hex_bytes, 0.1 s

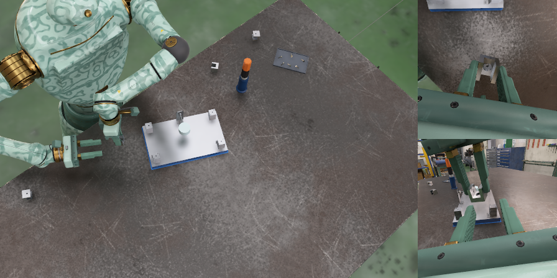R -308 1623 716, 98 4 18, 18 -17 -97, 40. L -237 1610 751, 11 98 -15, 0 -15 -99, 30. Base. Camera 1795, 5 90 42, 100 -6 0

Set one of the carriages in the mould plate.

8048017FB800800800A3986471F8568267C69F3FFF800800800
